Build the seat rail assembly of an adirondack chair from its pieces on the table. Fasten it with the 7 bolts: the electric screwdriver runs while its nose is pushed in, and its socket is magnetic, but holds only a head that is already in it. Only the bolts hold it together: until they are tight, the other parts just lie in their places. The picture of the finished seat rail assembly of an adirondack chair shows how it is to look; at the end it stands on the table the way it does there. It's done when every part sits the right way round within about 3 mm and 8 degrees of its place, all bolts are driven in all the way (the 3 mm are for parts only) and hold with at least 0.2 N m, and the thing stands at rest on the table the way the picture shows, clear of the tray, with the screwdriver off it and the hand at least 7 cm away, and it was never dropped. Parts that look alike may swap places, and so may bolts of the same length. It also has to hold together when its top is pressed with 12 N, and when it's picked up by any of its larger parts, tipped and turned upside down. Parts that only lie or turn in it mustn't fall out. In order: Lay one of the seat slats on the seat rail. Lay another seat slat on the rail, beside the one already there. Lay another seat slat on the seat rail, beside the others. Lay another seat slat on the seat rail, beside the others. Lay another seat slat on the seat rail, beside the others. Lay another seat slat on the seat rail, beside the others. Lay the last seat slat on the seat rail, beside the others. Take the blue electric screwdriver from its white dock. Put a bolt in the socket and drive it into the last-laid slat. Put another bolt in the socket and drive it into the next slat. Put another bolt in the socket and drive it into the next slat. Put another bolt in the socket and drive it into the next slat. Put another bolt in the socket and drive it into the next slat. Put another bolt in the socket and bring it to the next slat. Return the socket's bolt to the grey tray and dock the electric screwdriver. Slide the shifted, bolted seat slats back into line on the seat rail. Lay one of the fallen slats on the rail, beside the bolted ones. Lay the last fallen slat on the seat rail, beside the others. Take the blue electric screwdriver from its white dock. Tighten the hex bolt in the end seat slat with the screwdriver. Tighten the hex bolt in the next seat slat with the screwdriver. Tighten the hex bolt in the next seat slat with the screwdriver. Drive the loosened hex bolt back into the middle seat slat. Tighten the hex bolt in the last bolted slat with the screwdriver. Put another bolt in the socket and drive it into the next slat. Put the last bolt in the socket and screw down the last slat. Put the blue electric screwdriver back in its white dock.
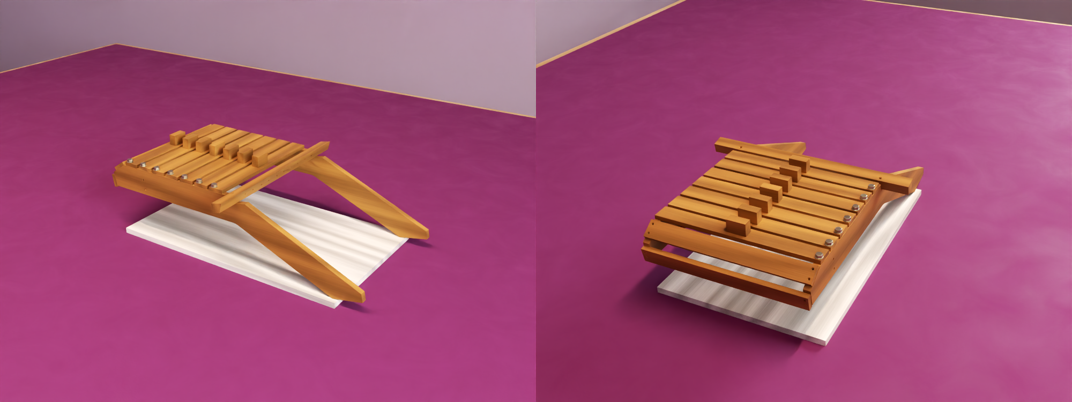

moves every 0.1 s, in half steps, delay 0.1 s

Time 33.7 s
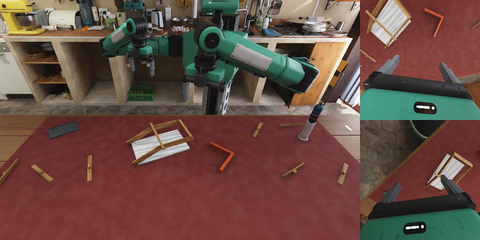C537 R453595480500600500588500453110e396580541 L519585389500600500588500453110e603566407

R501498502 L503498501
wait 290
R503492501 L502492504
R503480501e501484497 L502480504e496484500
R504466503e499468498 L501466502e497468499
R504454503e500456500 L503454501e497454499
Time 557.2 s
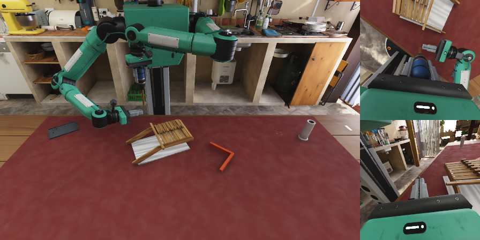C537 R449645465584515552552500415001e335618499 L453600467499600500415499448036e544553449

L490510498
L485516496
L482518495
L488516497
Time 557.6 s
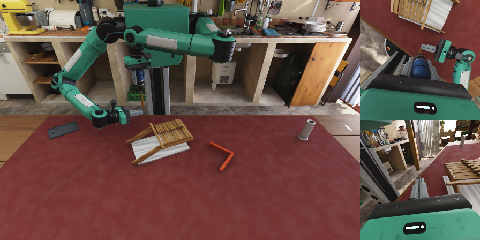C537 R449645465584515552552500415001e335618499 L450603466500600500415499448036e541555449

L495512498
L500506500
R501496502 L502504504
L502506504
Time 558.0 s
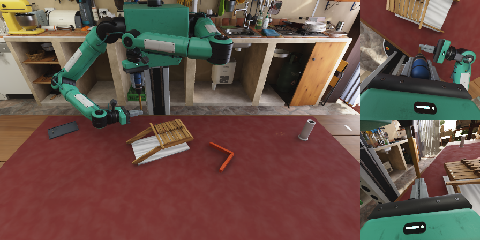C537 R449645465584516552552500415001e335618499 L449606465500600500415499448036e540556449

L502508504
L501510502
L501510502
L503510501
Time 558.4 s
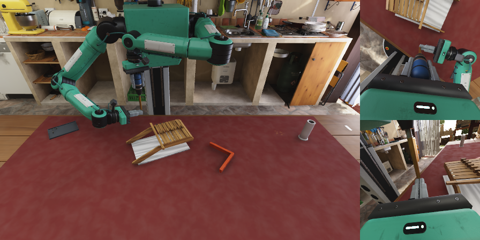C537 R449645465584516551552500415001e335618499 L448607465500600500415500448036e540557449

L504510503
hold
L502506504
L502500504
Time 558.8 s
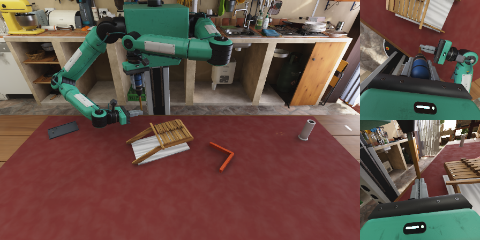C537 R449645465584516551552500415001e335618499 L449608465500600500415500448036e540557449

L502498504
L502498504
hold
hold
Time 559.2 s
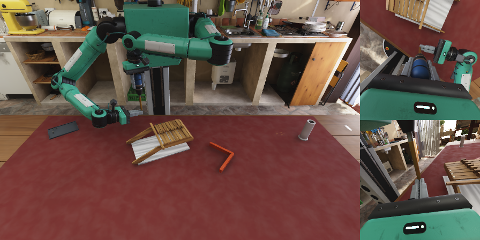C537 R449645465584516552552500415001e335618499 L449607465500600499415499448036e540557449

hold
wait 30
R502498504500500500514
R502498504500500500510
L504500503
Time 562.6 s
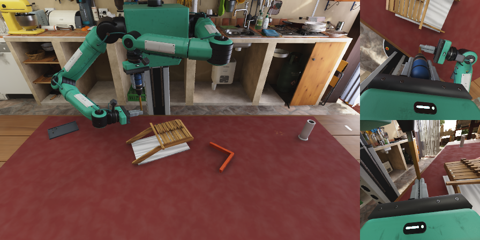C537 R449645465584516552552500415015e335618499 L449608465500600499415499448036e540557449

hold
L501496502
L499496503
R501498502 L499494503
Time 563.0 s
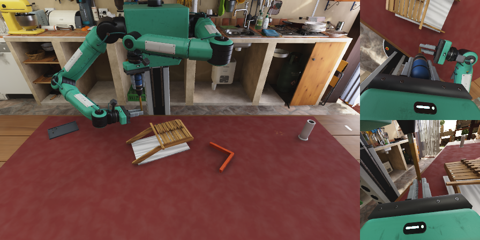C537 R449645465584516552552500415011e335618499 L449608465499600500415499448036e540557449

L502492504
R500498500 L502492504
R496498497 L504490503
R492498497 L504488505
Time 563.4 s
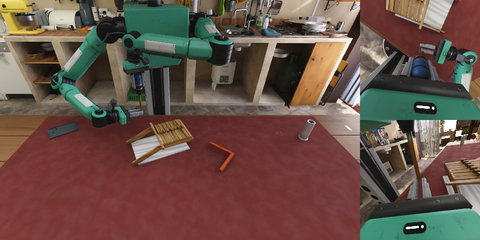C537 R448644465584516552552500415011e335618499 L449607465499600500415499448036e540556449

R488496497 L506486504
R491496495 L509482505
R501494488497500504500 L511478504
R517492481495502509518 L520478499
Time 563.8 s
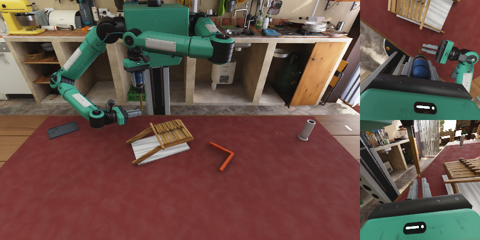C537 R447644463584517551552500415011e334617498 L450604465499600500415499448036e542555449

R536490474494502514500 L533482491
R560492467492504520500 L549488485
R579492457487506524500e550526438 L566494479
R587492451484508528500 L577498476
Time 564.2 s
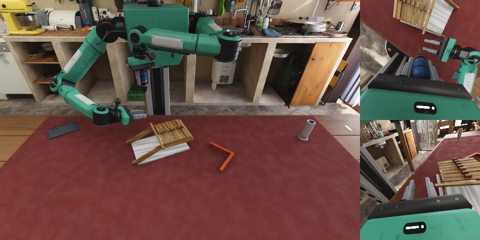C537 R458643456582531548550502413029e341620488 L460602462499600499415499448036e552554451

R589492446485508529500 L584498473
R588494444485508529500 L582502476
R591492445483508528500 L575508480
R586494452484510526500 L561514484
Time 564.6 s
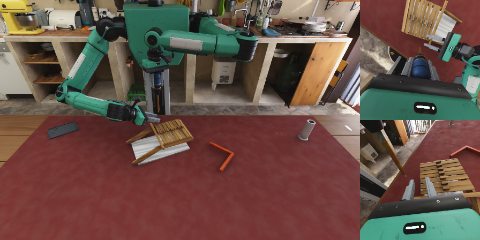C537 R477642444576553539545502411029e356624470 L477603456499600500415499448036e569555456

R575500457487510524500 L545520487
R558512468489508519500 L526524494
R542522482491504513500 L509524500
R527528491495502507500 L499520503
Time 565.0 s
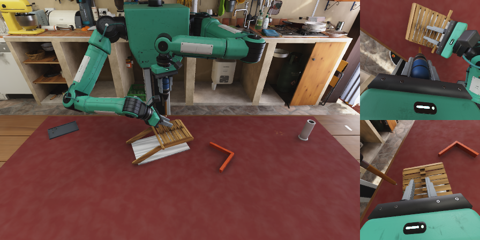C537 R490644436569566531540501408029e370624459 L483608454499600500415499448036e575558460

R513530494497502504500 L496510502
R504528498 L499502503
R499520503 L501500502
R497512504 L503500501
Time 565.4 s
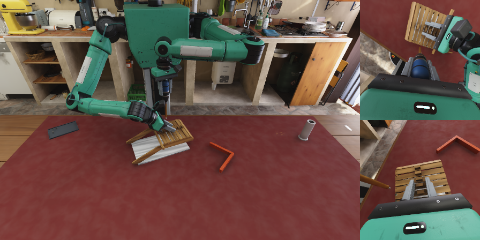C537 R492650435568567530539500408029e372626460 L483610454500600499415499448036e575559460

L502500499
R499504503
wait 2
R500504504 L501498502
hold
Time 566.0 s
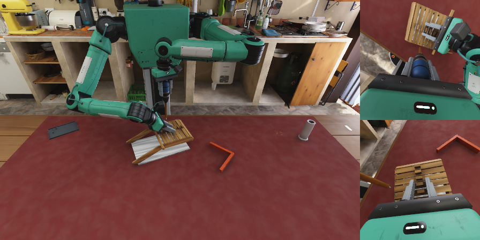C537 R492650436569567529539500408029e372626460 L483611453499600499415499448036e575560460

hold
hold
hold
hold
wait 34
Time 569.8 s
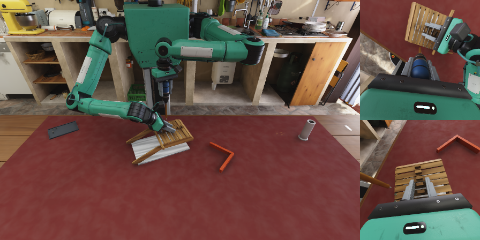C537 R492650436569567529539500408029e372626460 L483611453499600499415499448036e575560460

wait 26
L500500500
L501502497
L503506496
L505506497
L506506499
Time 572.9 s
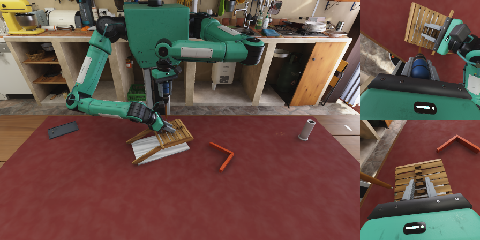C537 R492650436569567529539500408029e372626460 L483612453500600499415499448036e576561460

L504504500
L503504501
L501502502
L501502502
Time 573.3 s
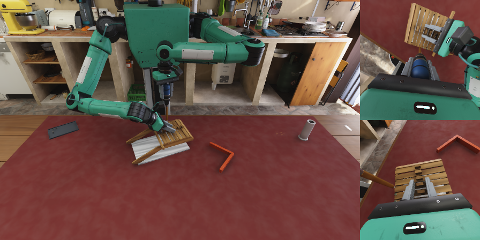C537 R492650436568567529539500408029e372626460 L484614452499600499415499448036e576562460

hold
L498500501
L498500501
L501502502
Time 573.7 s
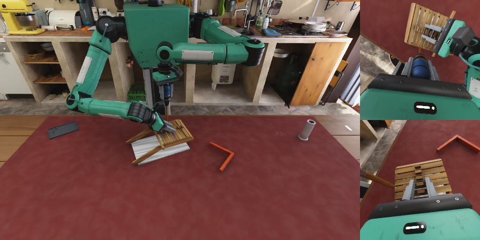C537 R492650436568567529539500408029e372626460 L484615452500600499415499448036e576562460

L502504504
L502504504
L502502504
R501498502500500500500 L501496502
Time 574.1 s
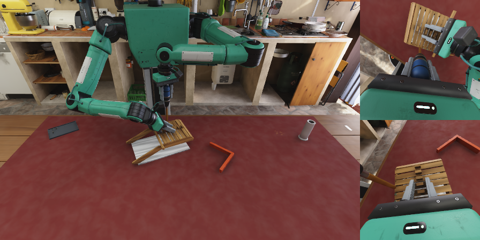C537 R492650436568567529539500408029e372626460 L484616452499600499415499448036e576563461

hold
hold
hold
hold
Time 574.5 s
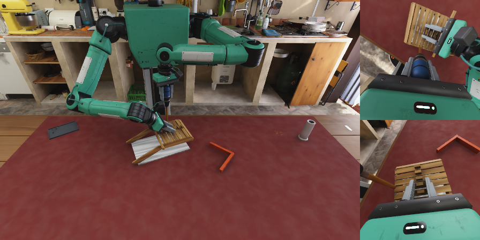C537 R492650436569567529539500408029e372626460 L484616452499600499415499448036e576563460

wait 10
R499498503 L501494502
hold
hold
L503496501
L503494501
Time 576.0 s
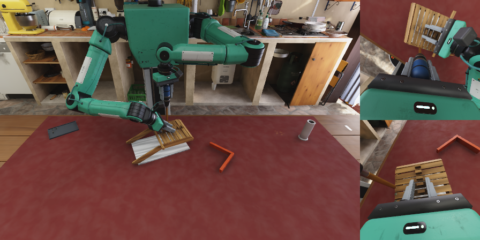C537 R492650436569567529539500408029e371626460 L484615452499600499415499448036e576562461

R501500502 L501494502
L500496504
R500504504
R500506504
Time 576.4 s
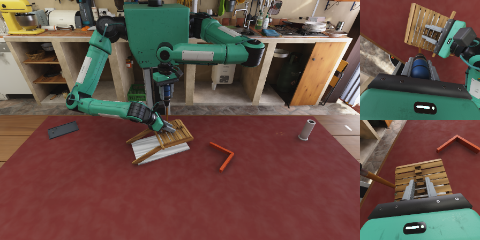C537 R492650436569566529539500408029e371626460 L484615452500600499415499448036e576562461

hold
R501508502
hold
hold
R499506503499500503500
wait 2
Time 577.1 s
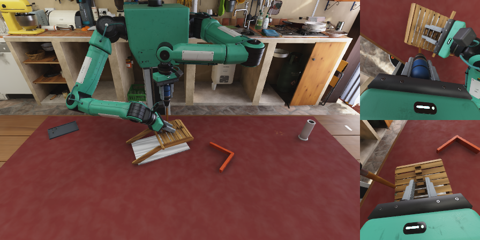C537 R492650436569566529539500408029e371626461 L484615452499600499415499448036e577562461

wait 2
L501498502
hold
L501500502
L501500502
L501500502
L501500502
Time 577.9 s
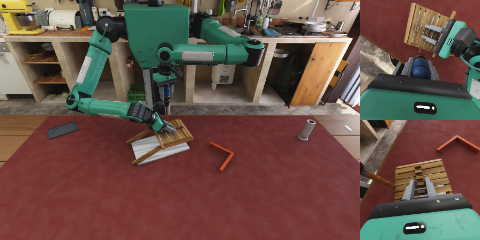C537 R492650436569566529539500408029e371626461 L484616452499600499415499448036e577563461

L501502502
R501498502500500500500 L501496502
hold
hold
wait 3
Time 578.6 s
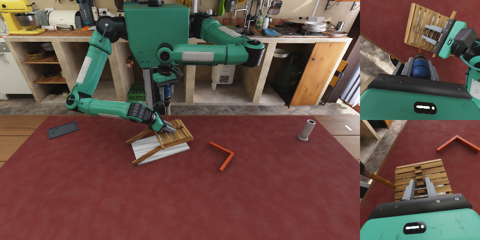C537 R492650436569566529539500408029e371626461 L484616452499600499415499448036e577563461

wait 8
L501498502
hold
L501500502
L502500504
L503500505
hold
L504502505
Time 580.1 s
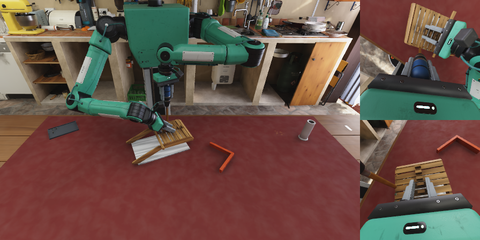C537 R492650436569566529539500408029e371626461 L484616452499600499415499448036e577563461

hold
hold
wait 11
L499500503
L496500502
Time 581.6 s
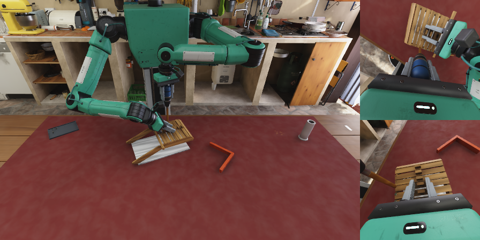C537 R492650436569566529539500408029e371626461 L485616452499600499415499448036e577563461

L494502501
L493502499
hold
L498500501
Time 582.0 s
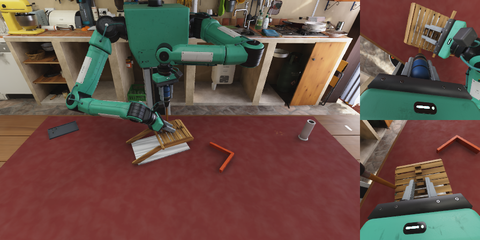C537 R492650436569566529539500408029e371626461 L484616452500600500415500448036e576563460

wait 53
R499502503
L499500503
R498506501 L502500504
R498508501499500503500 L502502504
R499508503 L501506502
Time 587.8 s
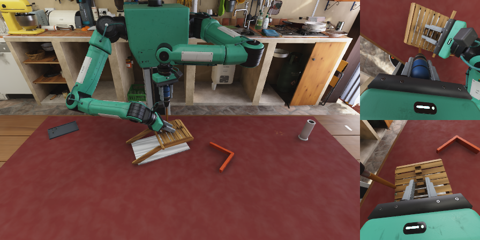C537 R491650435569566529539500408029e371626461 L484616452500600499415499448036e576563460

L500508500
L500510500
R501506502 L500510500
L500510500
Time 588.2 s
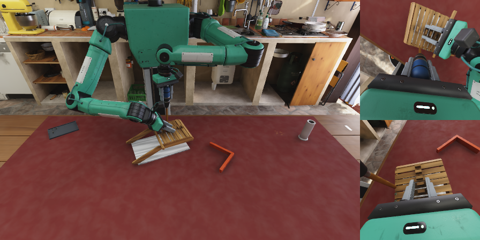C537 R492650436569567529539500408029e371626460 L484617452500600500415500448036e576563460

L498512501
hold
hold
L501512502
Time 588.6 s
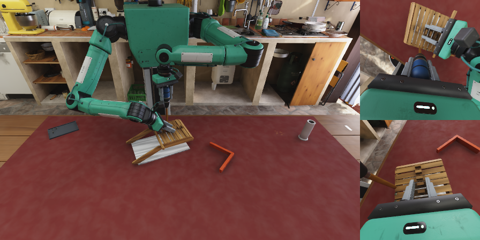C537 R492650436569567529539500408029e371626460 L484617452500600500415500448036e576563460

R501506502501500502470
L501512502
hold
L501512502
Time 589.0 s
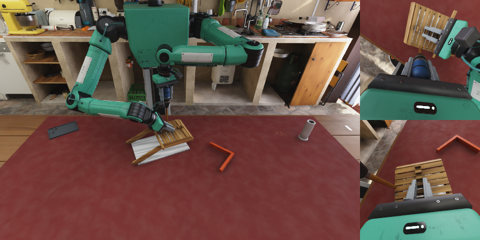C537 R492650436569567529539500408016e372626460 L484617452500600500415500448036e576564460

hold
L501512502
hold
L501512502
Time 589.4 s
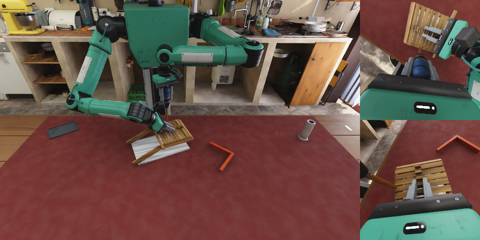C537 R492650436569567529539500408016e372626460 L484617452500600499415500448036e576564461

R501508502
R501510502 L501512502
R501512502
hold
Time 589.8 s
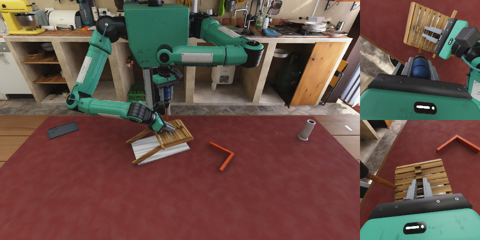C537 R492650436569566529539500408016e372626460 L484618452500600499415499448036e576564461

R499512503 L500512500
hold
hold
L501512502
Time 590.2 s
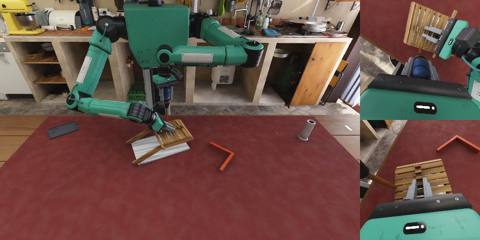C537 R492650436569566529539500408016e371626460 L484618452500600500415500448036e576564461

L501514502
hold
hold
hold
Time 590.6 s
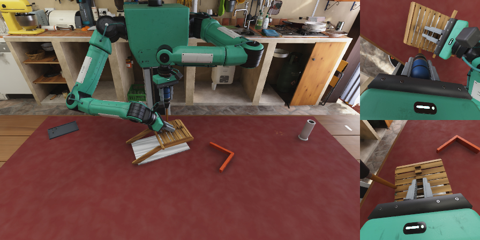C537 R492650436569566529539500408016e372626460 L484618452500600499415499448036e576564461

hold
L501512502
hold
hold
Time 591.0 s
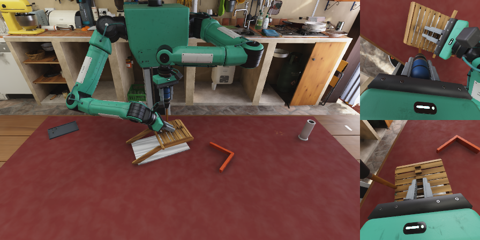C537 R492650436569566529539500408016e372626460 L484618452500600499415499448036e576564461

hold
hold
hold
hold
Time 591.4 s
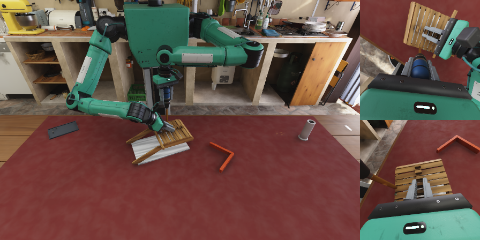C537 R492650436569566529539500408016e372626460 L484618452500600499415499447036e576564461

hold
hold
hold
hold
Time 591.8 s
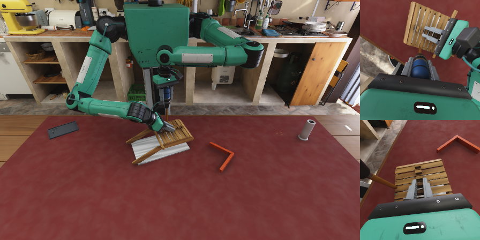C537 R492650436569566529539500408016e372626460 L484618452500600499415499448036e576564461

hold
hold
hold
hold
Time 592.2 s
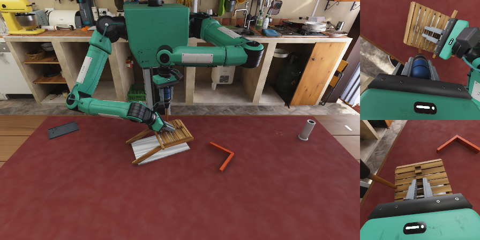C537 R492650436569566529539500408016e372626460 L484618452500600499415499448036e576564461

hold
hold
hold
hold
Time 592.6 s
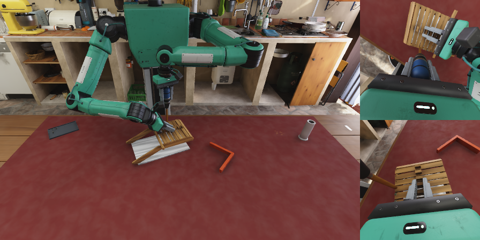C537 R492650436569566530539500408016e372626460 L484618452500600499415499448036e576564461

hold
hold
hold
hold
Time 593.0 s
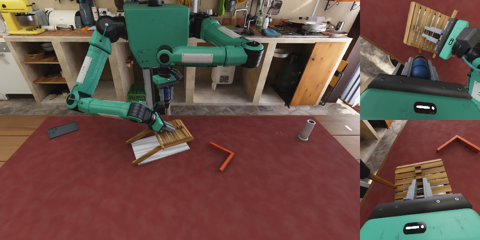C537 R492650436569566530539500408016e372626460 L484618452500600499415499448036e576564461

hold
hold
hold
hold
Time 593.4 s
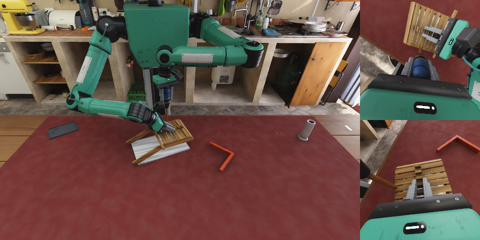C537 R492650436569566530539500408016e372626460 L484618452500600499415499448036e576564461

hold
hold
hold
hold
